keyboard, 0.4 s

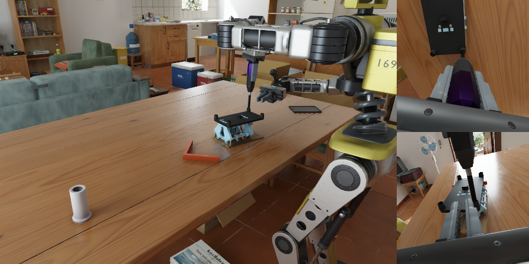R 277 383 1301, -67 13 -73, -74 0 67, 10. L 222 279 1270, -1 100 0, -28 0 96, 32. Base. Camera 520, 0 38 92, 100 -1 0

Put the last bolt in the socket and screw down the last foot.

R> x1 L> f3 x10
